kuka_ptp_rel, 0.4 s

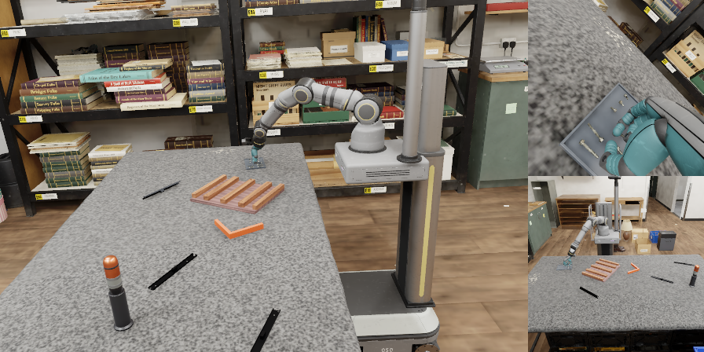R joints 19 68 -18 68 -16 24 74, 532 -334 16, 8 12 -99, 15 -98 -11, 2, tips 15 28 91, 15 50 92, 5 36 62. Torso joints 573. Base. Camera 436 1713 743, 2 -93 -36, -100 0 -6

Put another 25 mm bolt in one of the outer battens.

PTP_REL {A1 -0.25, A2 1.86, A3 -0.08, A4 -2.94, A5 0.47, A6 1.13, A7 0.90}
GRIP(2.4)
